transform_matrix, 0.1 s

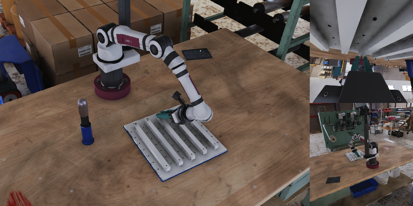R 308 61 44, -80 -16 -58, 20 -98 -1, 13. Camera 1101 -553 968, -61 45 -65, 57 82 3
matrix: 0.563 0.199 -0.802 0.308 0.121 -0.980 -0.159 0.061 -0.818 -0.008 -0.576 0.044; gripper: 0.013

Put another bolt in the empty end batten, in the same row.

matrix: 0.562 0.200 -0.802 0.308 0.122 -0.980 -0.159 0.061 -0.818 -0.008 -0.575 0.044
